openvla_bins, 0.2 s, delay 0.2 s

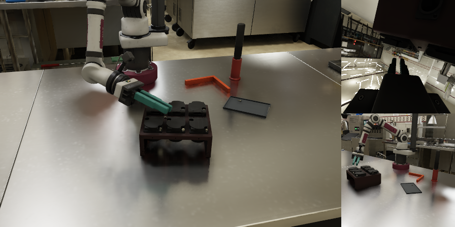R -13 -14 809, 85 44 -30, 44 -26 86, 10. Camera 531, 1 -86 -51

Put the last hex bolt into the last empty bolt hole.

140 116 136 93 105 114 32
